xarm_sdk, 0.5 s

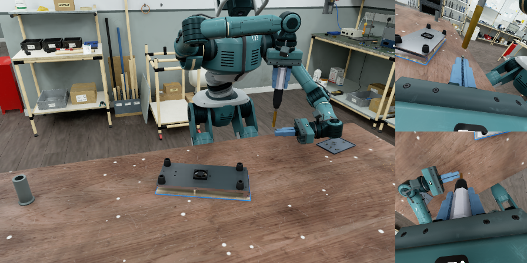R 431 14 326, 0 0 -100, -35 -94 0, 29. L 432 36 132, -32 -94 -11, -94 31 10, 2. Base. Camera 1293 -551 656, -85 26 -47, 29 96 1
right.set_servo_cartesian([430.7, 14.1, 325.9, 179.8, -0.2, -20.4])
right.set_gripper_position(226)
left.set_servo_cartesian([431.8, 36.2, 131.6, 136.7, -81.6, -65.5])
left.set_gripper_position(16)
base.move(0.0, 0.0, 0.0)

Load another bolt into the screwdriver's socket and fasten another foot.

right.set_servo_cartesian([430.4, 14.2, 327.0, 179.9, -0.2, -20.3])
right.set_gripper_position(1)
left.set_servo_cartesian([433.8, 24.8, 134.1, 181.8, -86.5, -111.5])
left.set_gripper_position(33)
